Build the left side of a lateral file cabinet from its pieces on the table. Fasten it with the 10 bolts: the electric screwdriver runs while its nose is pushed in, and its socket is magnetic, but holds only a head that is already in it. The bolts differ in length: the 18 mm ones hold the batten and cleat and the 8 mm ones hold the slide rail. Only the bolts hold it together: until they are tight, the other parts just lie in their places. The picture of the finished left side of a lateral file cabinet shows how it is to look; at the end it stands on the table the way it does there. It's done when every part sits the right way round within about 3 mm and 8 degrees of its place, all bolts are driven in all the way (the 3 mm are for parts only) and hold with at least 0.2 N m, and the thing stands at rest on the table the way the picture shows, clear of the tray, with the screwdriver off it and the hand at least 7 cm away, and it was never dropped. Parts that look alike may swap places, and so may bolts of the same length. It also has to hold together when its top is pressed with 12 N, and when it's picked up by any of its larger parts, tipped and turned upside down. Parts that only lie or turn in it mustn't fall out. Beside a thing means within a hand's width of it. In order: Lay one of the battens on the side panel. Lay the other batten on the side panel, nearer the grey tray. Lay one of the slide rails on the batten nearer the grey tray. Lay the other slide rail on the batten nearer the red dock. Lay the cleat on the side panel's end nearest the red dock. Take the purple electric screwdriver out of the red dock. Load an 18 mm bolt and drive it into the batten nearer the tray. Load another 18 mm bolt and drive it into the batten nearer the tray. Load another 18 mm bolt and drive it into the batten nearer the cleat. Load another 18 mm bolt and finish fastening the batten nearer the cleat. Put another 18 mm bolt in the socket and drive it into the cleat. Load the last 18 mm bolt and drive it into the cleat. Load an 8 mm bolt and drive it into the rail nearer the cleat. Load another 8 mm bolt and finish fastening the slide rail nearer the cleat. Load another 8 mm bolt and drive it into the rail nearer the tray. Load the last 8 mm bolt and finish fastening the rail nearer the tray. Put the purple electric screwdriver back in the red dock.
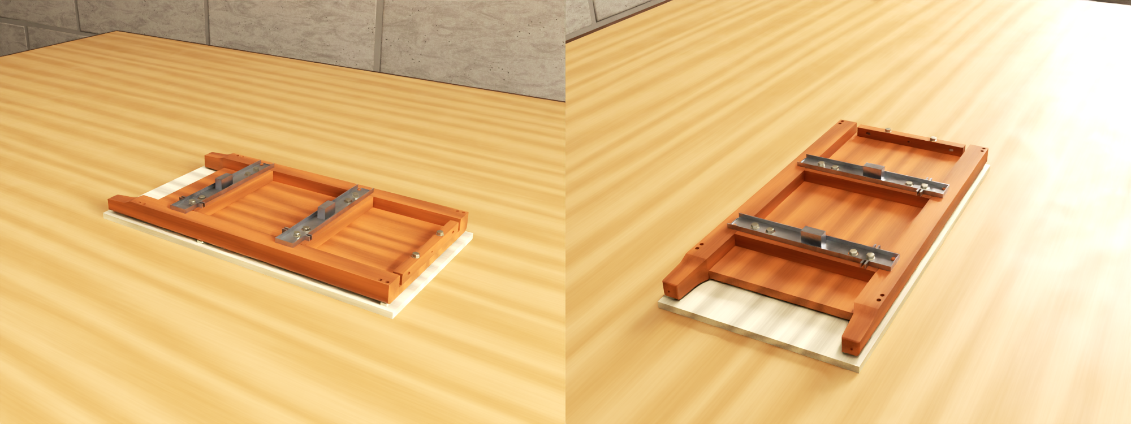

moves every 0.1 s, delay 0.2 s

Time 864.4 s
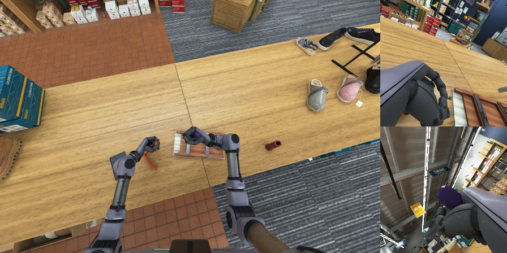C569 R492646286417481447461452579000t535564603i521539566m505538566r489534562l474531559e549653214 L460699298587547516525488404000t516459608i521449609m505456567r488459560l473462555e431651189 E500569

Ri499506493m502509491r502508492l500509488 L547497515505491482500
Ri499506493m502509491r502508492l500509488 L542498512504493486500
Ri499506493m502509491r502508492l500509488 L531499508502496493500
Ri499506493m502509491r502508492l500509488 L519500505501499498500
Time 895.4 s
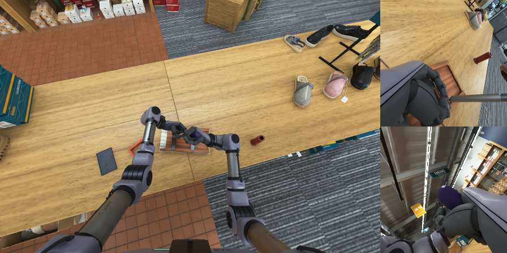C569 R489644288417481447460452578000t535564603i521539566m505538566r489534562l474531559e546651217 L488693310560533427446449433000t515458608i521449610m505456567r488459560l473462555e449638252 E500569

Ri499506493m502509491r502508492l500509488 L501499500
Ri499506493m502509491r502508492l500509488
Ri499506493m502509491r502508492l500509488 L500499500
Ri499506493m502509491r502508492l500509488 L500499500
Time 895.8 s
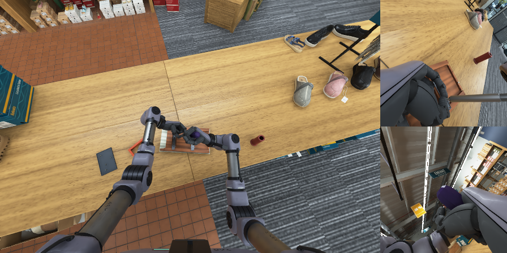C569 R489644288417481447460452578000t535564603i521539566m505538566r489534562l474531559e546651217 L488693310560533427446449433000t515458608i521449610m505456567r488459560l473462555e449638252 E500569

Ri499506493m502509491r502508492l500509488 L500499500
Ri499506493m502509491r502508492l500509488
Ri499506493m502509491r502508492l500509488
Ri499506493m502509491r502508492l500509488 L500499500
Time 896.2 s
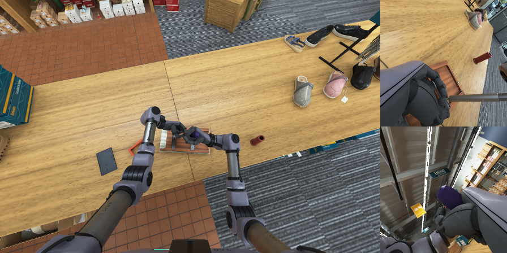C569 R489644288417481447460452578000t535564603i521539566m505538566r489534562l474531559e546651217 L488692309560533427446449433000t515458608i521449610m505456567r488459560l473462555e449639252 E500569

Ri499506493m502509491r502508492l500509488
Ri499506493m502509491r502508492l500509488
Ri499506493m502509491r502508492l500509487
Ri499506493m502509491r502508492l500509487
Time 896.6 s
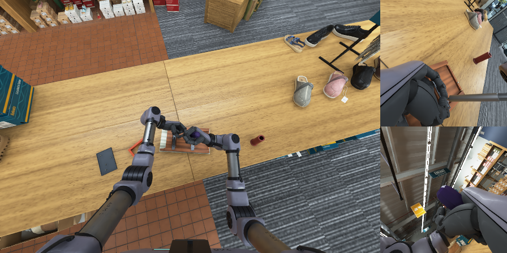C569 R489644288417482447460452578000t535564603i521539566m505538566r489534562l474531559e546651217 L488692309560532427446449433000t515458608i521449610m505456567r488459560l473462555e449639252 E500569

Ri499506493m502509492r502508492l500509488
Ri499506493m502509492r502508492l500509488
Ri499506493m502509492r502508492l500509488
Ri499506493m502509491r502508492l500509488
Ri499506493m502509491r502508492l500509488
Ri499506493m502509491r502508492l500509488
Ri499506493m502509492r502508492l500509488
Ri499506493m502509492r502508492l500509488
Ri499506493m502509492r502508492l500509488
Ri499506493m502509491r502508492l500509488
Ri499506493m503509491r502508492l500509488
Ri499507493m503509491r502508492l500509488
Ri499507493m503509492r502508492l500509488
Ri499506493m503509492r502508492l500509488
Ri499506493m503509492r502508492l500509488
Ri499506493m503509491r502508492l500509488
Ri499506493m503509491r502508492l500509488
Ri499507493m503509491r502508492l500509488
Ri499507493m503509492r502508492l500509488
Ri499506493m503509492r502508492l500509488
Ri499506493m503509492r502508492l500509488
Ri499506493m503509491r502508492l500509488
Ri499506493m503509491r502508492l500509488
Ri499507493m503509491r502508492l500509488
Ri499507493m503509491r502508492l500509488
Ri499506493m503509492r502508492l500509488
Ri499506493m503509492r502508492l500509488
Ri499506493m503509492r502508492l500509488
Ri499507493m503509491r502508492l500509488
Ri499507493m503509491r502508492l500509488
Ri499506493m503509491r502508492l500509488
Ri499506493m503509491r502508492l500509488
Ri499506493m503509492r502508492l500509488
Ri499507493m503509492r502508492l500510488
Ri499507493m503509492r502508492l500510488
Ri499506493m503509491r502508492l500509488
Ri499506493m503509491r502508492l500509488
Ri499506493m503509491r502508492l500510488
Ri499506493m503509492r502508492l500510488
Ri499507493m503509492r502508492l500510488
Ri499507493m503509492r502508492l500510488 L500500500
Ri499506493m503509491r502508492l500510488
Ri499506493m503509491r502508492l500510488 L499501500
Ri499506493m503509491r502508492l500510488
Ri499507493m503509491r502508492l500510488 L499501501
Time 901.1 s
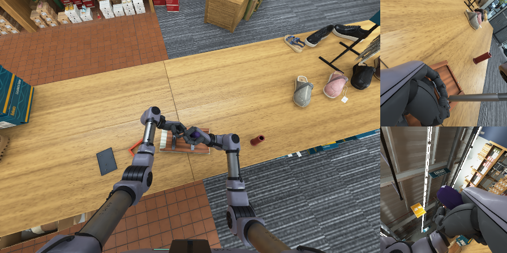C569 R489644288417482447460452578000t535564603i521539566m505538566r489534562l474531559e546651217 L488692309560532427446449433000t515458608i521449610m505456567r488459560l473462555e449639252 E500569

Ri499507493m503509492r502508492l500510488
Ri499506493m503509492r502508492l500510488
Ri499506493m503509492r502508492l500510488
Ri499506493m503509491r502508492l500510488
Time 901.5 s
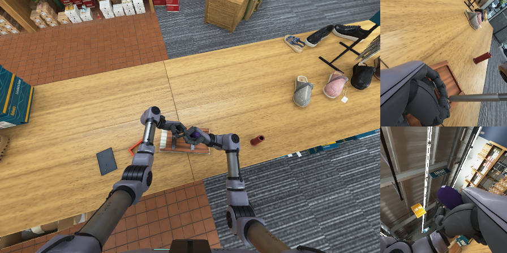C569 R489644288418481447460452578000t535564603i521539566m505538566r489534562l474531559e546651217 L488693309560533427446449433000t516458608i521449610m505456567r488459560l473462555e449639252 E500569

Ri499506493m503509491r502508492l500510488
Ri499506493m503509491r502508492l500510488
Ri499507493m503509491r502508492l500510488
Ri499507493m503509491r502508492l500510488
Ri499506493m503509492r502508492l500510488
Ri499506493m503509492r502508492l500510488
Ri499506493m503509492r502508492l500510488
Ri499506493m503509491r502508492l500510488
Ri499506493m503509491r502508492l500510488
Ri499506493m503509491r502508492l500510488
Ri499506493m503509491r502508492l500510488
Ri499507493m503509492r502508492l500510488
Ri499507493m503509492r502508491l500510488
Ri499506493m503509492r502508491l500510488
Ri499506493m503509491r502508492l500510488
Ri499506493m503509491r502508492l500510488
Ri499506493m503509491r502508492l500510489
Ri499506493m503509492r502508492l500510489
Ri499506493m503509492r502508492l500510488
Ri499506493m503509491r502508492l500509488
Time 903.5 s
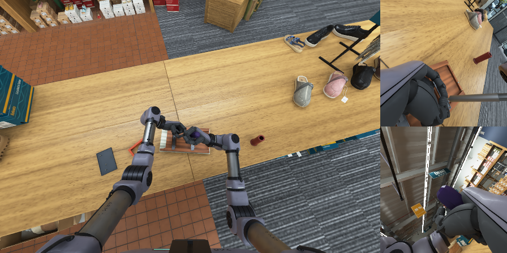C569 R489644288418481447460452578000t535564603i521539566m505538566r489534562l474531559e546651217 L488693309560533427446449433000t516458608i521449610m505456567r488459560l473462555e449639252 E500569

Ri499506493m503509491r502508492l500509488
Ri499506493m503509491r502508492l500509488
Ri499506493m503509491r502508492l500509488
Ri499506493m503509491r502508492l500509488
Ri499506493m503509491r502508492l500509488
Ri499506493m503509491r502508492l500509488
Ri499506493m503509491r502508492l500509488
Ri499506493m503509492r502508492l500509488
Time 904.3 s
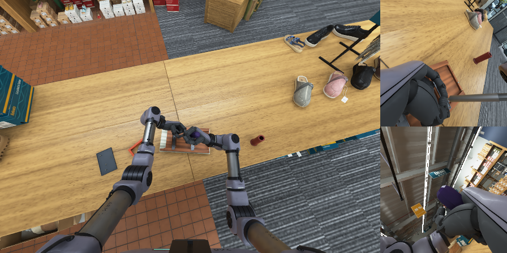C569 R489644288418481447460452578000t535564603i521539566m505538566r489534562l474531559e546651217 L488693309560533427446449433000t516458608i521449610m505456567r488459560l473462555e449639252 E500569

Ri499506493m503509492r502508492l500509488
Ri499506493m503509491r502508492l500509488
Ri499506493m503509491r502508492l500509488
Ri499506493m503509491r502508492l500509488
Ri499506493m503509491r502508492l500509488
Ri499506493m503509491r502508492l500509488
Ri499506493m503509491r502508492l500509488
Ri499506493m503509491r502508492l500509488
Ri499506493m503509491r502508492l500509488
Ri499506493m503509491r502508492l500509488
Ri499506493m503509492r502508492l500509488
Ri499506493m503509492r502508492l500509488
Ri499506493m503509491r502508492l500509488
Ri499506493m503509491r502508492l500509488
Ri499506493m503509491r502508492l500509488
Ri499506493m503509491r502508492l500509488
Ri499506493m503509491r502508492l500509488
Ri499506493m503509491r502508492l500509488
Ri499506493m503509491r502508492l500509488
Ri499506493m503509491r502508492l500509488
Ri499506493m503509492r502508492l500509488
Ri499506493m503509492r502508492l500509487
Ri499506493m503509491r502508492l500509487
Ri499506493m503509491r502508492l500509488
Ri499507493m503509491r502508492l500509488
Ri499507493m503509492r502508492l500509488
Ri499506493m503509492r502508492l500509488
Ri499506493m503509492r502508492l500509488
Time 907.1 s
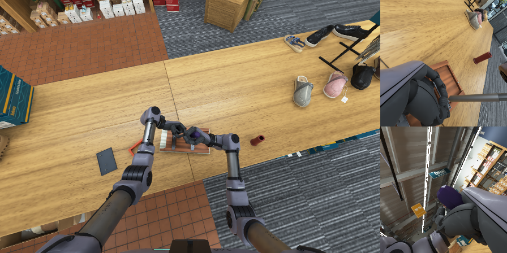C569 R489644288418481447460452578000t535564603i521539566m505538566r489534562l474531559e546651217 L488693309560533427446449433000t516458609i521449610m505456567r488459560l473462555e449639252 E500569

Ri499506493m503509491r502508492l500509488
Ri499507493m503509491r502508492l500509488
Ri499507493m503509491r502508492l500509488
Ri499506493m503509491r502508492l500509488
Ri499506493m503509492r502508492l500509488
Ri499506493m503509492r502508492l500509488
Ri499507493m503509492r502508492l500509488
Ri499507493m503509491r502508492l500509488
Ri499506493m503509491r502508492l500509488
Ri499506493m503509491r502508492l500509488
Ri499506493m503509492r502508492l500509488
Ri499507493m503509492r502508492l500509488
Ri499507493m503509492r502508492l500509488
Ri499506493m503509491r502508492l500509488
Ri499506493m503509491r502508492l500509488 L500501500t501497499i499504498
Ri499506493m503509491r502508492l500509488 Lt500499499i500501499
Ri499506493m503509492r502508492l500510488 Lt500501500i500499500
Ri499506493m503509492r502508492l500510488
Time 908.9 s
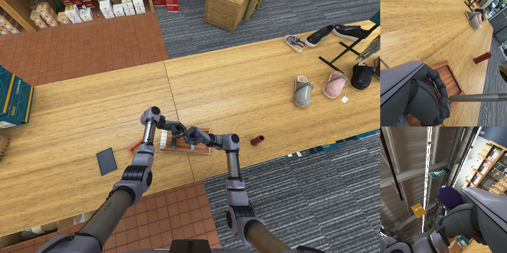C569 R489644288418481447460452578000t535564603i521539566m505538566r489534562l474531559e546651217 L488693309560533427446449433000t516459609i521449610m505456567r488459560l473462555e449639252 E500569

Ri499506493m503509492r502508492l500510488 Lt500501500i500499500
Ri499506493m503509491r502508491l500510488 Lt500502500i500498500
Ri499506493m503509491r502508491l500510488 Lt500504500i500496500
Ri499506493m503509491r502508492l500510488 Lt500507500i501493500m500500502r500501502l500500502
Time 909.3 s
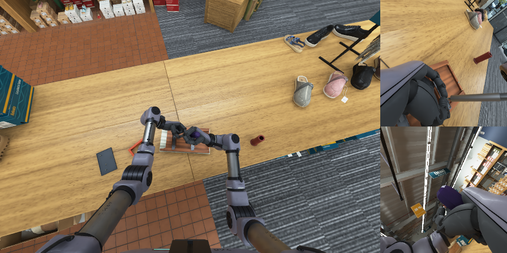C569 R489644288417481447460452578000t535564603i521539566m505538566r489534562l474531559e546651217 L488693309560533427446449433000t516460609i521448610m505456567r488459560l473462555e449638252 E500569

Ri499507493m503509492r502508492l500510488 Lt500505500m500500505r500501504l500501503
Ri499507493m503509492r502508492l500510488 Lm500500505r500501505l500501504
Ri499507493m503509492r502508492l500510488 Lm500500504
Ri499506493m503509491r502508492l500510488 Lm500500503r500500502l500500502
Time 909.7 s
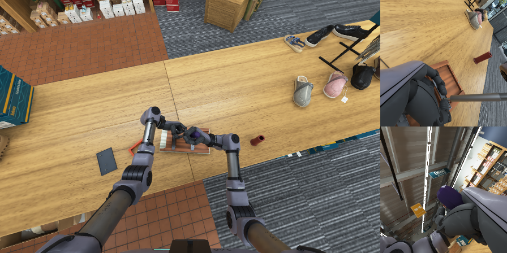C569 R489644288417481447460452578000t535564603i521539566m505538566r489534562l474531559e546651217 L488693309560533427446449433002t515466609i522441610m505456569r489460562l473462556e449638252 E500569

R502500500i499506493m503509491r502508492l500510488
R511502500499500498500i499506493m503509491r502508492l500510488
R521505503496501495500i499507493m503509492r502508492l500510488
R530510512493501492500i499507493m503509492r502508492l500510488
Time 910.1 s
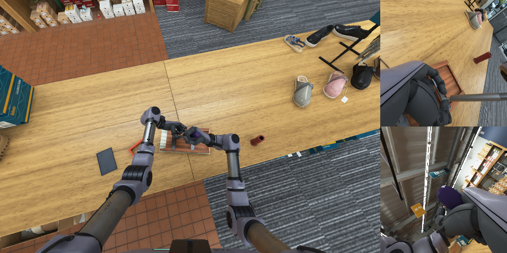C569 R489644288417481447460452578000t535564603i521539566m505538566r489534562l474531559e546651217 L488693309560533427446449433003t515466609i522440610m505456574r489460566l473463559e449638252 E500569

R533514522491501489500i499506493m503509492r502508492l500510488 L501500500500501501500
R533517529490502488500i499506493m503509491r502508492l500510488 L502500500500503503500
R530519531489502487500i499506493m503509491r502508492l500510488 L503501499500506506500
R526521529490502488500i499507493m503509491r502508492l500510488 L505503497499509508500
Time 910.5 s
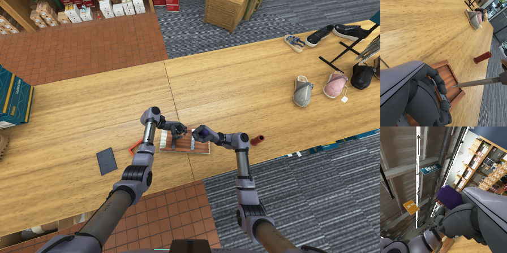C569 R503647294415485450457465583000t535564603i521539566m505538566r489534562l474531559e560649219 L491691309559533427446449433003t515466609i522440610m505456574r489460566l473463559e451637253 E500569

R520520526492502491500i499507493m503509492r502508492l500510488 L507503496499510510500
R513516518495501494500i499506493m503509492r502508492l500510488 L507503495500511511500
R506512509i499506493m503509492r502508492l500510488 L506503494501510510500
R502508503i499506493m503509491r502508492l500510488 L504502496501508508500
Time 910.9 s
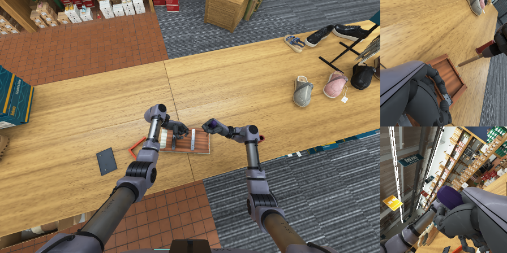C569 R512658306412491454455485588000t535564603i521539566m505538566r489534562l474531559e566648228 L490694308547538420445442440003t515466609i522440610m505456574r489460566l473463559e454635256 E500569

R500504500i499507493m503509491r502508492l500510488 L502501498500505505500
Ri499507493m503509491r502508492l500510488 L501500500500503503500
R500500500500500499500i499507493m503509492r502508492l500510488
Ri499506493m503509492r502508492l500510488
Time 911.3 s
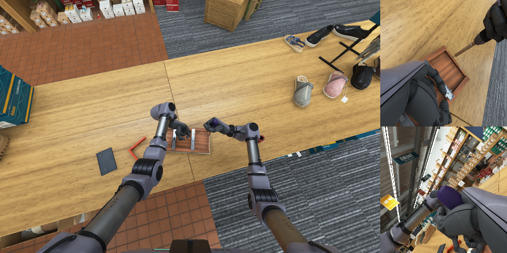C569 R516660309412492454455487588000t535564603i521539566m505538566r489534562l474531559e569645232 L493693306532543416445436446003t515466609i522440610m505456574r489460566l473463559e462631258 E500569

Ri499506493m503509492r502508492l500510488
Ri499506493m503509491r502508492l500510488
Ri499507493m503509491r502508492l500510488
Ri499507493m503509491r502508492l500510488
Ri499506493m503509492r502508492l500510488
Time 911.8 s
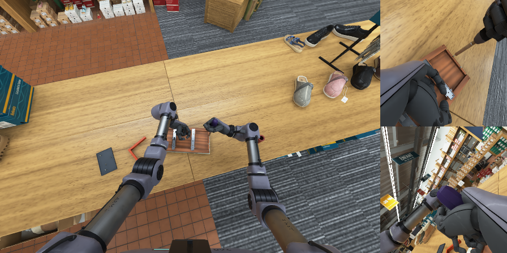C569 R514662309412493454455488588000t535564603i521539566m505538566r489534562l474531559e567647232 L491695306531544416445435447003t515466609i522440610m505456574r489460566l473463559e460632258 E500569

Ri499506493m503509492r502508492l500510488
Ri499506493m503509492r502508492l500510489
Ri499507493m503509491r502508492l500510489
Ri499507493m503509491r502508492l500510488
Ri499506493m503509491r502508492l500509488
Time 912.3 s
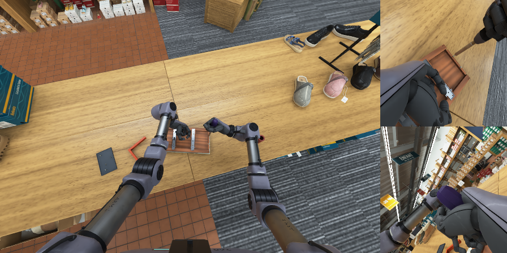C569 R514662309412493454455488588000t535564603i521539566m505538566r489534562l474531559e567647232 L491695306531544416445435447003t515466609i522440610m505456574r489460566l473463559e460632258 E500569

Ri499506493m503509491r502508492l500509488
Ri499506493m503509491r502508492l500509488
Ri499506493m503509491r502508492l500509488
Ri499506493m503509491r502508492l500509488
Ri499506493m503509491r502508492l500509488
Ri499506493m503509491r502508492l500509488
Ri498506493m503509491r502508492l500509488
Ri498506493m503509491r502508492l500509488
Ri498506493m503509491r502508492l500509488
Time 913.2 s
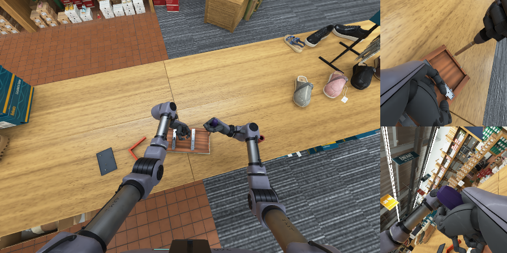C569 R514662309412493454455488588000t535564603i521539566m505538566r489534562l474531559e567647232 L491695306531544416445435447003t515466609i522440610m505456574r489460566l473463559e460632258 E500569

Ri498506493m503509491r502508492l500509488
Ri498506493m503509491r502508492l500509488
Ri498506493m503509491r502508492l500509488
Ri498506493m503509491r502508492l500509488
Ri498506493m503509491r502508492l500509488
Ri498506493m503509491r502508492l500509488
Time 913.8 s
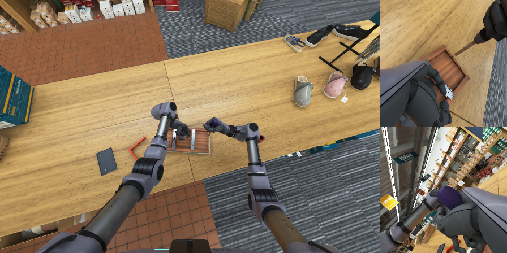C569 R514662309412493454455488588000t535564603i521539566m505538566r489534562l474531559e567647232 L491695306531544416445435447003t515466609i522440610m505456574r489460566l473463559e460632258 E500569

Ri498506493m503509491r502508492l500509488
Ri498506493m503509491r502508492l500509488
Ri498506493m503509491r502508492l500509488
Ri498506493m503509492r502508492l500509488
Ri498506493m503509492r502508492l500509487
R500501501i498506493m503509491r502508492l500509487
R501504501i498506493m503509491r502508492l500509487
R501505500i498506493m503509491r502508492l500509488
R500503500i498506493m503509492r502508492l500509488
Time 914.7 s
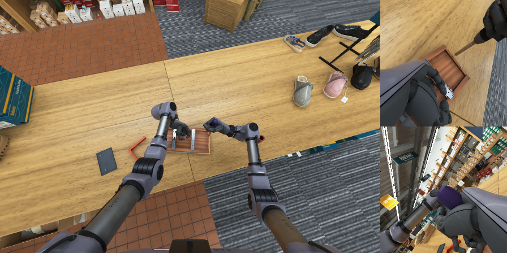C569 R514662309412493454455488588000t535564603i521539566m505538566r489534562l474531559e567647232 L491695306531544416445435447003t515466609i522440610m505456574r489460566l473463559e460632258 E500569

Ri498506493m503509492r502508492l500509488
Ri498506493m503509492r502508492l500509488
Ri498506493m503509491r502508492l500509488
Ri498506493m503509491r502508492l500509488
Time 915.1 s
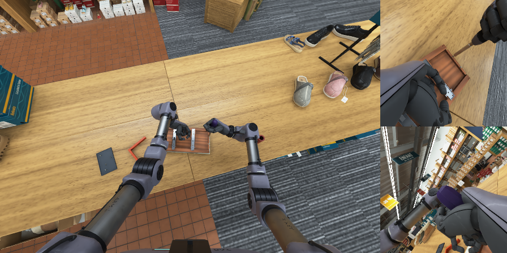C569 R514664309412493454455488588000t535564603i521539566m505538566r489534562l474531559e567647232 L491695306531544416445435447003t515466609i522440610m505456574r489460566l473463559e460632258 E500569

Ri498506493m503509491r502508492l500509488
Ri498506493m503509491r502508492l500509488
Ri498506493m503509492r502508492l500509488
R500501500i498506493m503509492r502508492l500509488
R500502500i498506493m503509492r502508492l500509488
R500503500i498506493m503509491r502508492l500509488
R500503501i498506493m503509491r502508492l500509488
R500503501i498506493m503509491r502508492l500509488
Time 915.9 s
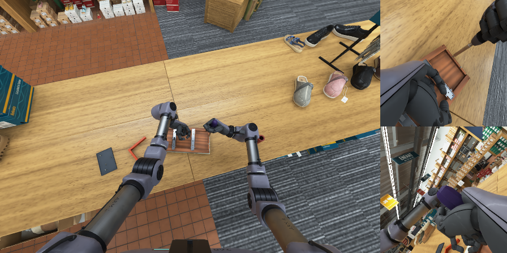C569 R514664309412493454455488588000t535564603i521539566m505538566r489534562l474531559e567647232 L491695306531544416445435447003t515466609i522440610m505456574r489460566l473463559e460632258 E500569

R500504500i498506493m503509491r502508492l500509488
R500504500i498506493m503509492r502508492l500509488
R500505500i498506493m503509492r502508492l500509488
Ri498506493m503509492r502508492l500510488
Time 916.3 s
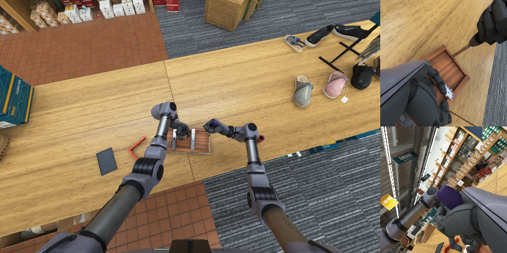C569 R514666309412493454455488588000t535564603i521539566m505538566r489534562l474531559e566647233 L491695306531544416445435447003t515466609i522440610m505456574r489460566l473463559e460632258 E500569

R501504500i498506493m503509491r502508492l500510488
Ri498506493m503509491r502508492l500510488
R501504500i498506493m503509491r502508492l500510488
R501504499i498506493m503509492r502508492l500510488
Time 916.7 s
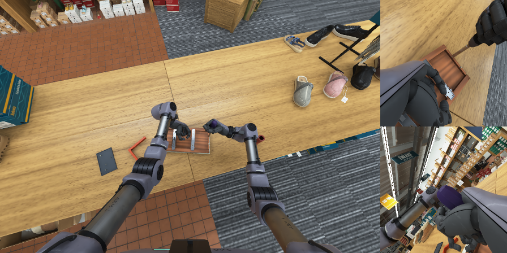C569 R514667309411493454455488588000t535564603i521539566m505538566r489534562l474531559e566647233 L491695306531544416445435447003t515466609i522440610m505456574r489460566l473463559e460632258 E500569

R501504499i498506493m503509492r502508492l500510488
Ri498507493m503509492r502508492l500510488
R501504500i498507493m503509491r502508492l500510488
Ri498506493m503509491r502508492l500510488
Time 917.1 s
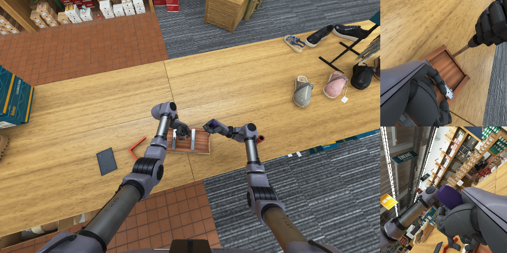C569 R514667309411493454455488589000t535564603i521539566m505538566r489534562l474531559e566647233 L491695306531544416445435447003t515466609i522440610m505456574r489460566l473463559e460632258 E500569

R501505500i498506493m503509491r502508492l500510488
Ri498507493m503509492r502508492l500510488
R502504499i498507493m503509492r502508492l500510488
R502504499i498507493m503509492r502508492l500510488
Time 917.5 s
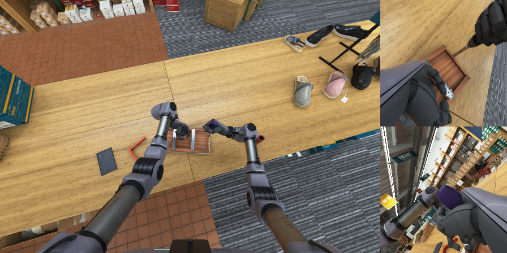C569 R513667309411493454455488589000t535564603i521539566m505538566r489534562l474531559e566647234 L491695306531544416445435447003t515466609i522440610m505456574r489460566l473463559e460632258 E500569

Ri498506493m503509491r502508492l500510488
Ri498506493m503509491r502508492l500510488
R501505499i498507493m503509491r502508492l500510488
Ri498507493m503509492r502508492l500510488
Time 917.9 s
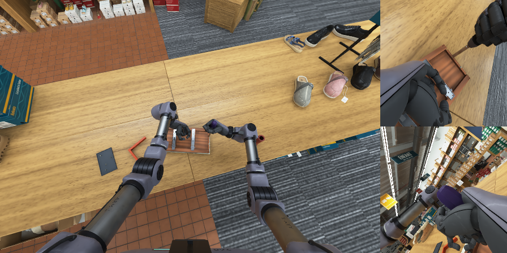C569 R514668309411493454455488589000t535564603i521539566m505538566r489534562l474531559e566647234 L491695306531544416445435447003t515466609i522440610m505456574r489460566l473463559e460632258 E500569

Ri498507493m503509492r502508492l500510488
Ri498507493m503509492r502508492l500510488
R502504500i498506493m503509491r502508492l500510488
Ri498506493m503509491r502508492l500510488
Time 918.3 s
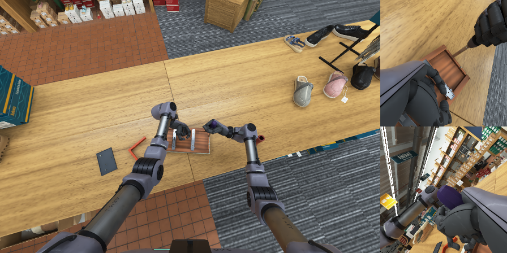C569 R513668309411494454455488589000t535564603i521539566m505538566r489534562l474531559e566647234 L491695306531544416445435447003t515466609i522440610m505456574r489460566l473463559e460632258 E500569

R502505500i498507493m503509491r502508492l500510488
Ri498507493m503509492r502508492l500510488
Ri498507493m503509492r502508491l500510488
R501504499i498507493m503509492r502508491l500510488
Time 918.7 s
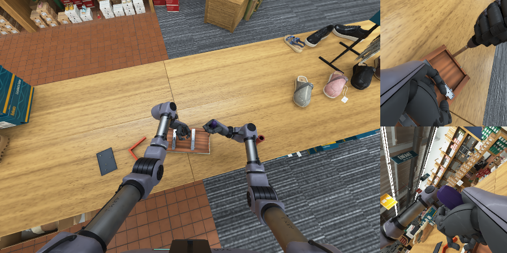C569 R514668309411493454455488589000t535564603i521539566m505538566r489534562l474531559e566647234 L491695306531544416445435447003t515466609i522440610m505456574r489460566l473463559e460632258 E500569

Ri498507493m503509491r502508492l500510488
R502504499i498507493m503509491r502508492l500510488
Ri498507493m503509491r502508492l500510488
Ri498507493m503509492r502508492l500510488
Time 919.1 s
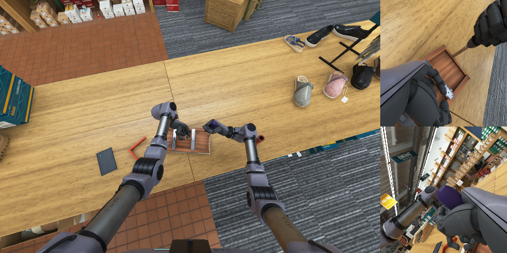C569 R513668309411494454455488589000t535564603i521539566m505538566r489534562l474531559e566647234 L491695306531544416445435447003t515466609i522440610m505456574r489460566l473463559e460632258 E500569

R501505500i498507493m503509492r502508492l500510488
Ri498507493m503509492r502508492l500510488
Ri498507493m503509491r502508492l500510488
R502504499i498507493m503509491r502508492l500510488
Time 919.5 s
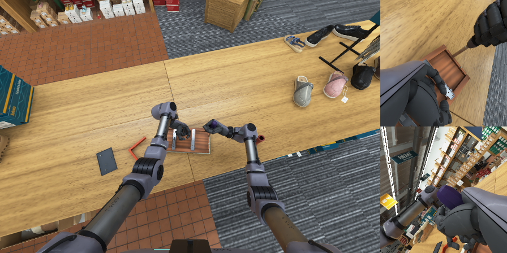C569 R514668309411493454455488589000t535564603i521539566m505538566r489534562l474531559e566647234 L491695306531544416445435447003t515466609i522440610m505456574r489460566l473463559e460632258 E500569

Ri498507493m503509491r502508492l500510488
Ri498507493m503509492r502508492l500510488
Ri498507493m503509492r502508492l500510488
R501505499i498507493m503509492r502508492l500510488
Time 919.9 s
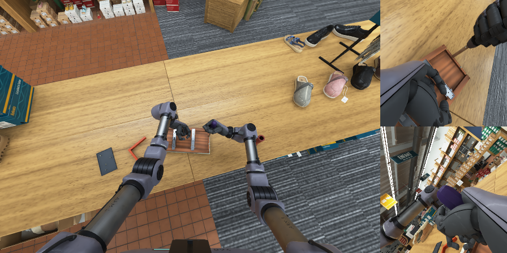C569 R514668309411493454455488589000t535564603i521539566m505538566r489534562l474531559e566647234 L491695306531544416445435447003t515466609i522440610m505456574r489460566l473463559e460632258 E500569

Ri498507493m503509492r502508492l500510488
Ri498506493m503509491r502508492l500510488
Ri498506493m503509491r502508492l500510488
R502504500i498507493m503509491r502508492l500510488
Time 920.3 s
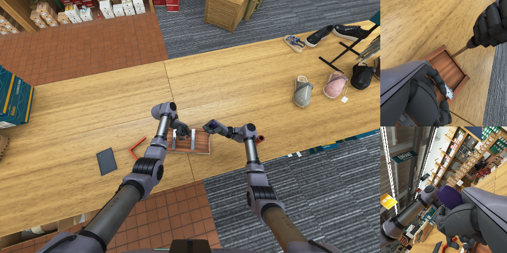C569 R513669309411494454455488589000t535564603i521539566m505538566r489534562l474531559e566647234 L491695306531544416445435447003t515466609i522440610m505456574r489460566l473463559e460632258 E500569

Ri498507493m503509492r502508492l500510488
Ri498507493m503509492r502508492l500510488
Ri498507493m503509492r502508492l500510488
R501504499i498507493m503509491r502508492l500510488
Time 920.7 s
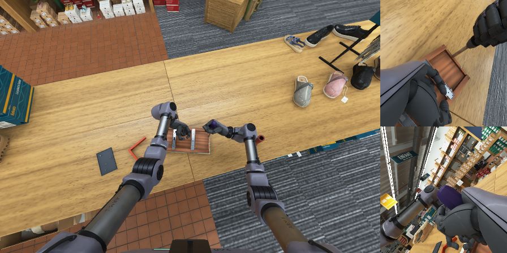C569 R514669309411493454455488589000t535564603i521539566m505538566r489534562l474531559e566647234 L491695306531544416445435447003t515466609i522440610m505456574r489460566l473463559e460632258 E500569

Ri498507493m503509491r502508492l500510488
Ri498506493m503509491r502508492l500510488
R502504500i498507493m503509492r502508492l500510488
Ri498507493m503509492r502508492l500510488
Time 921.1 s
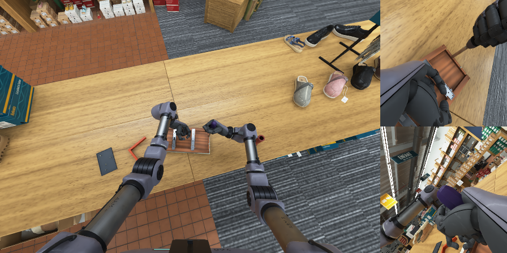C569 R513669309411494454455488588000t535564603i521539566m505538566r489533562l474531559e566647234 L491695306531544416445435447003t515466609i522440610m505456574r489460566l473463559e460632258 E500569

R502505500i498507493m503509492r502508492l500510488
Ri498507493m503509492r502508492l500510488
Ri498507493m503509492r502508492l500510488
Ri498507493m503509492r502508492l500510488
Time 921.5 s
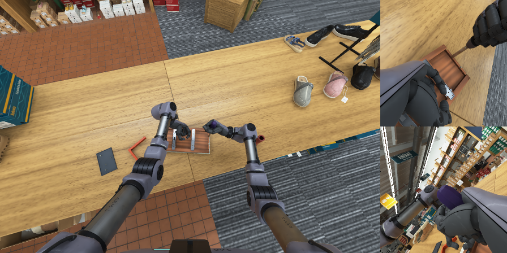C569 R514669309411493454455488588000t535564602i521539566m505538566r489534562l474531559e566647234 L491695306531544416445435447003t515466609i522440610m505456574r489460566l473463559e460632258 E500569

Ri498507493m503509492r502508492l500510488
R502504499i498507493m503509492r502508492l500510488
Ri498507493m503509492r502508492l500510488
Ri498507493m503509492r502508492l500510488
